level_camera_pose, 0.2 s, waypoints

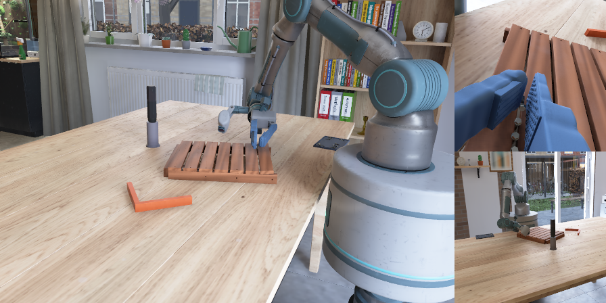R 102 343 1122, -8 38 -92, -100 0 8, 6. Base. Camera 405, 1 32 95, 100 -3 0
R526586530492538408400500508006 B500500500

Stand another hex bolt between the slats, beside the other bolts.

R526587530492538408400500508007
